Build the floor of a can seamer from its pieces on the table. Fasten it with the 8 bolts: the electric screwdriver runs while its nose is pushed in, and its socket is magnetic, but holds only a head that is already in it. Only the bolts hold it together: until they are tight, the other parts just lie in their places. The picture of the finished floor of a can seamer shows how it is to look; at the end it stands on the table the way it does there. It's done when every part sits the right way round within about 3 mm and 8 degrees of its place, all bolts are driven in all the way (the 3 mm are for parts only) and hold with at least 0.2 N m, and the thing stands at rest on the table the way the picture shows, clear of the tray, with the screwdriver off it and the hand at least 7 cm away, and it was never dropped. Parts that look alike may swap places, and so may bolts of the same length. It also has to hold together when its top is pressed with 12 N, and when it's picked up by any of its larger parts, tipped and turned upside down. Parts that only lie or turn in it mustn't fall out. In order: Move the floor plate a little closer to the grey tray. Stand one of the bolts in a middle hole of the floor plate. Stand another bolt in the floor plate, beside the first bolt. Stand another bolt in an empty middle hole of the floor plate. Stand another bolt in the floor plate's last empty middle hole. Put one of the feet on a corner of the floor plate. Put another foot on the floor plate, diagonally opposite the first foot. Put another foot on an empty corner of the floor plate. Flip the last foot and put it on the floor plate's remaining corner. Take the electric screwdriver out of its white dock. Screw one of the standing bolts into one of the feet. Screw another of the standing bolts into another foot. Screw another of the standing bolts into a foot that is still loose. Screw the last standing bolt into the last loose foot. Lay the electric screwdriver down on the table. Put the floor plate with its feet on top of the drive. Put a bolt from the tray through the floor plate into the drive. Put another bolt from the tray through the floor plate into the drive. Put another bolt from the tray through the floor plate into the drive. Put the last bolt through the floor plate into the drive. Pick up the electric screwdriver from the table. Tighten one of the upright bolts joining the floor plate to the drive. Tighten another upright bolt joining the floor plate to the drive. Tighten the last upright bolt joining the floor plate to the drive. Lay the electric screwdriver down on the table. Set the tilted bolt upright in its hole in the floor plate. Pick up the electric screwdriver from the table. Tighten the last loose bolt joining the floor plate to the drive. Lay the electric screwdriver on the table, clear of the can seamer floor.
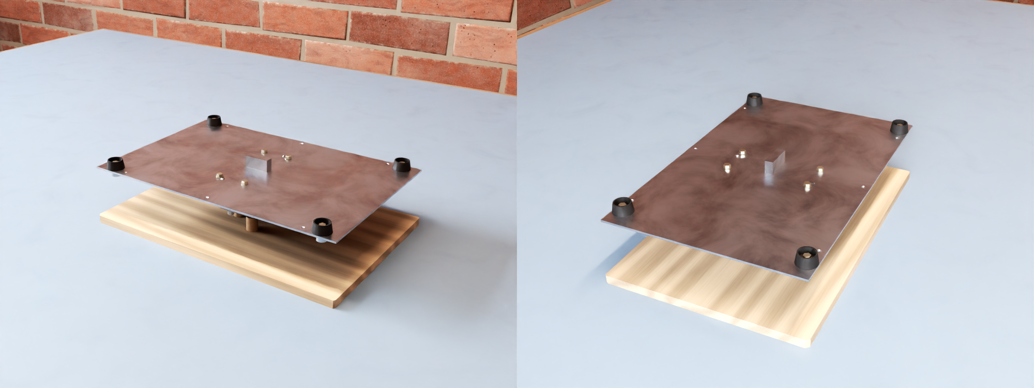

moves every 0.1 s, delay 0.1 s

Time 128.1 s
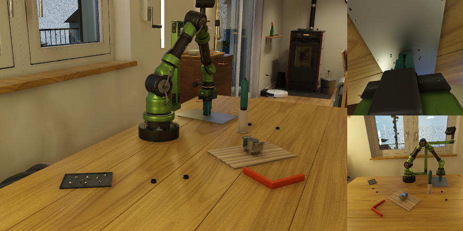C515 R542615699500600500441500419007e523501650

hold
hold
R500502500500500500517
hold
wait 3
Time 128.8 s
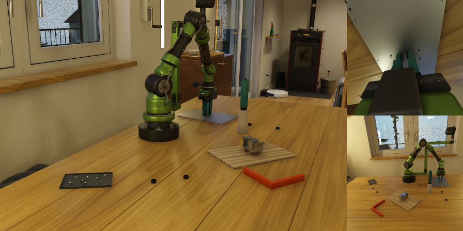C515 R542616699500600500441500419024e523501650

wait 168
R500494500
R500486499500500500504e498495490
R499479494e497491481
R498473485500501500500
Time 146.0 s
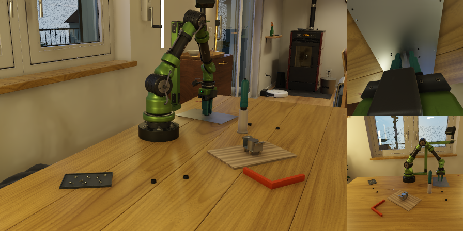C515 R542613699500600500441500419024e522500648

R498470475500504500500
R497469467500507500500
R495469461499509500500
R495469458499512500500
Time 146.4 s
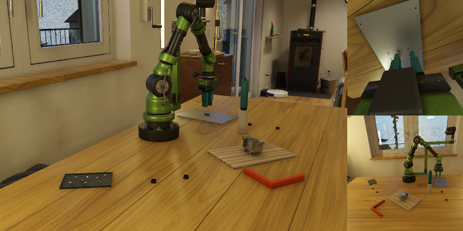C515 R541600689500600501437501423028e513492637

R495471456499514500500
R494473456499515500500
R492475456499515500500
R491476454499516501500
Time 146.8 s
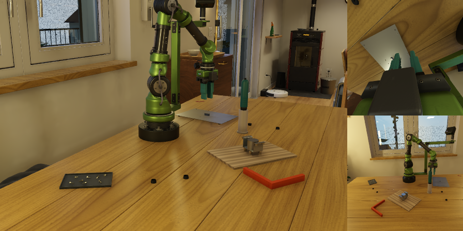C515 R539587670501600500422501437028e490486627

R491477454499516501500
R490479454499515500500
R488482454499515500500
R487485453499515500500
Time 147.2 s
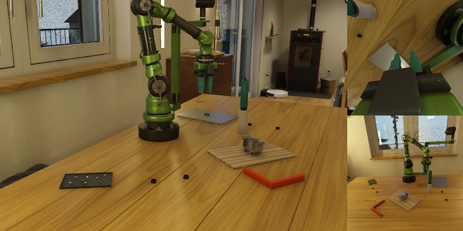C515 R535577650501600500410501457028e468488624

R486487451499515501500
R486489451499516501500e474511511
R485491452498516500500
R483491453498515500500
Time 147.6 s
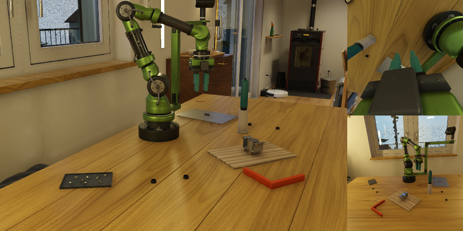C515 R529571629501600499402501479028e453493626

R482492454499515501500
R481495453499515501500
R479497452498515501500
R478499451498516501500
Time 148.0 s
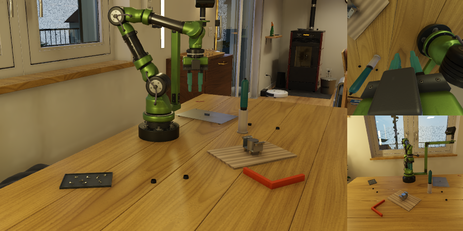C515 R521568609501600498400501502028e447497631

R478500451499516501500
R477501452499515501500e511494502
R476501453498515501500
R475501454498515501500
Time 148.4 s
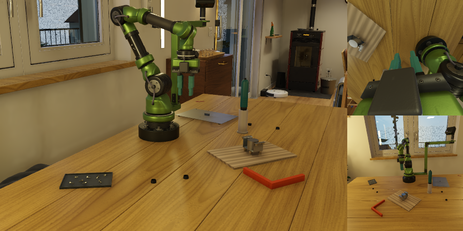C515 R512567588500600498403500525028e450496635

R473502454498515501500
R472503454499515501500
R471504455499516501500
R469504456498516501500
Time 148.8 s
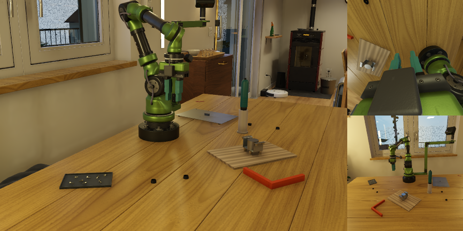C515 R500568568499600497411500546028e459491633

R469506457498515501500
R469510458499515501500
R469512459499516501500
R467512460499516501500
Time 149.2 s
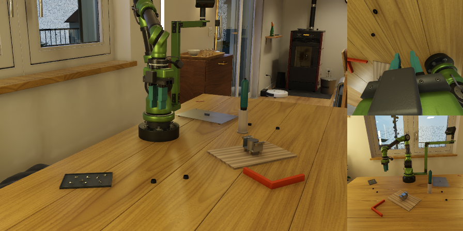C515 R487571550498600497424500565028e474487623

R466513461499515502500
R466515462498515502500
R466518463498515502500
R466521465499515501500
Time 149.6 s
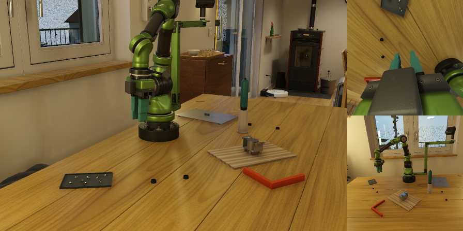C515 R473577534496600497442500582028e498489603

R467524467499515501500
R467525468499515501500
R467526469499514501500
R467528470499513502500
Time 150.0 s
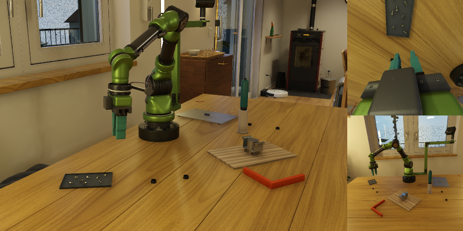C515 R459587519495600498462500593028e502500580

R469528473499511502500
R472526477499508501500
R476524482500505500500e489528474
R482523486500503501500
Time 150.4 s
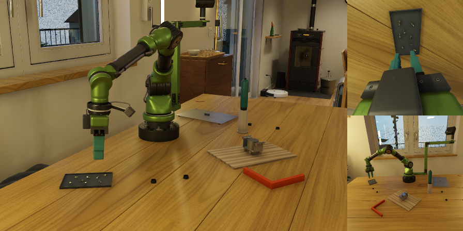C515 R446599508494600499478500598028e496513564

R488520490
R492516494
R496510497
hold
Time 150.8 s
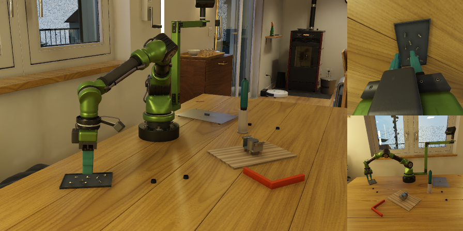C515 R440607503493600499481500598028e493522557

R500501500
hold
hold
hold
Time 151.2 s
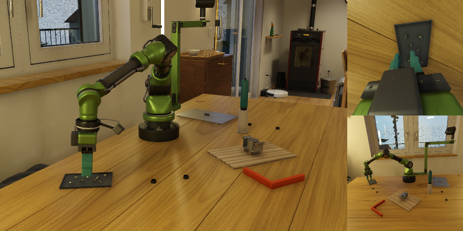C515 R439608503493600499481500598028e493522557

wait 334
R499497501500501499500
R498492502500502499500
R496491503500505499500
R495492504500507498500
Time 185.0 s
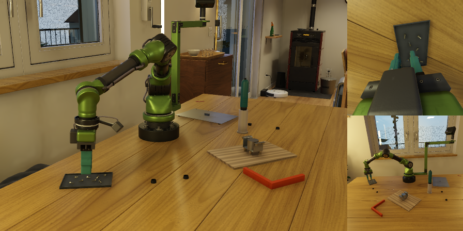C515 R439606504494600499483500599028e493522557

R494496506500509497500
R494500506500509496500
R494503505500508497500
R496505504500507498500
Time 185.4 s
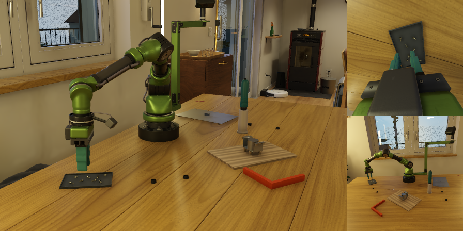C515 R436605506498600499496500600028e490521557

R498508503500504498500e500507496
R499509501500502499500
R500507500
hold
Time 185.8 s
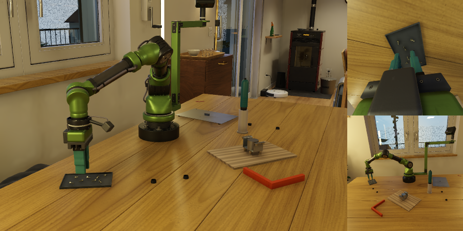C515 R435608507500600500502500600028e489523556

hold
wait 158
R501502501500499500482
R502506501501496500500
R503509501501494500500
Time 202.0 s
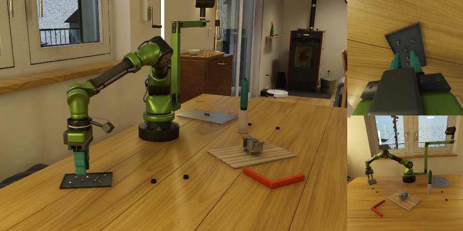C515 R435609507500600500501500600028e490524556

R503510501500494500500
R503510501500494500500
R503509501500494501500
R502507502500495501500
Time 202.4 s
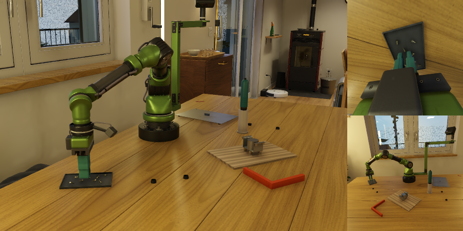C515 R437613508500600500492500600010e490525555

R502505501
R501504500
R500503500
R500502500
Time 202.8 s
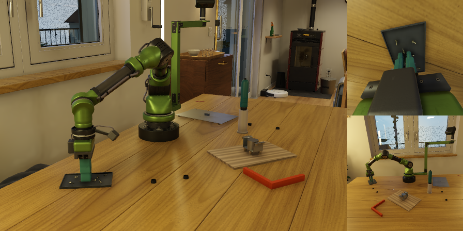C515 R437616508499600500488500599010e490525555

hold
R500501500500500500490
hold
hold
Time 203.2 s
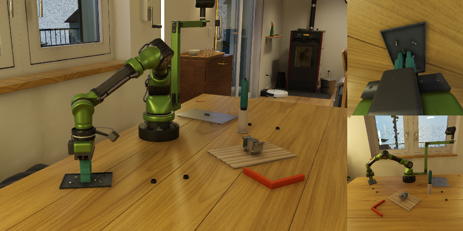C515 R437616508499600500488500599010e490525555

hold
hold
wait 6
Re488491505
hold
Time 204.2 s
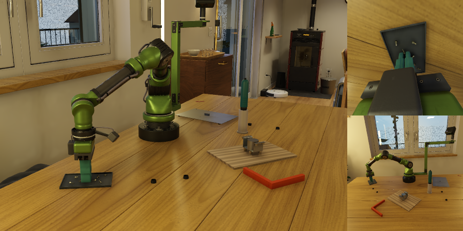C515 R437616508499600500488500599006e490525555

hold
hold
R500500500
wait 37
R501495501
R502488504e508497502
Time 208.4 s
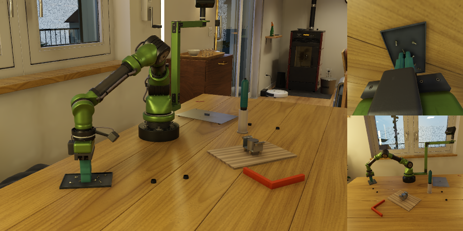C515 R437616508499600500488500599006e487523556

R504482510
R508478518
R513479527
R517484536
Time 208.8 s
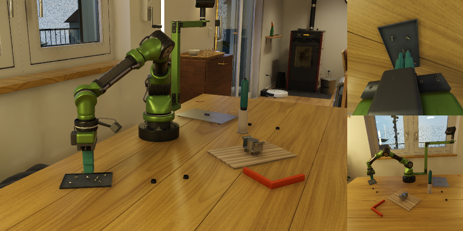C515 R439609512499600500488500599006e491518560

R518496537
R516509534
R513517527
R510518520501500500500
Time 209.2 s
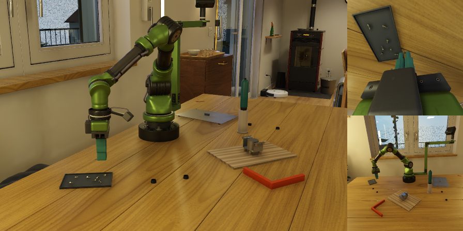C515 R447607528499600500488500599006e497507570

R507516514
R505513510
R503509506
hold
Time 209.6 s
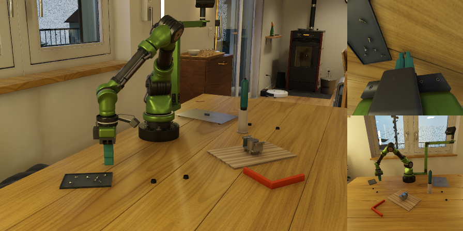C515 R450614535499600501488499599006e499507570

hold
hold
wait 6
R500503499
R500506499
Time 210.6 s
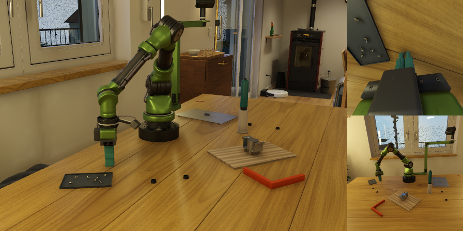C515 R450615535499600501488499599006e498507570

R500505499
hold
R501501500
R500501500499500499520
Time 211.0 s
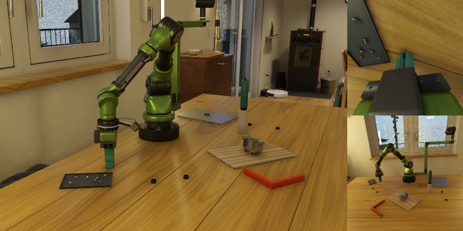C515 R450617535499600501488499599006e498508569

hold
R500500500500500500500
hold
hold
